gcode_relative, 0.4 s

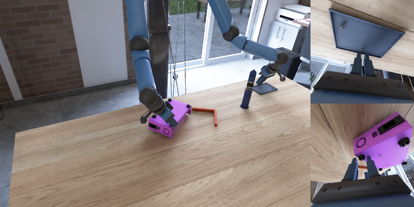R 578 -207 848, -10 56 -83, -98 -19 0, 28. L 353 525 793, -42 -5 -91, 13 -99 -1, 10. Base. Camera 1356 -606 1547, -77 31 -56, 37 93 0

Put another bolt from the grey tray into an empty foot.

T1 G91 G1 X0.0 Y0.0 Z0.0 A0.0 B0.0 C0.0 S0.2
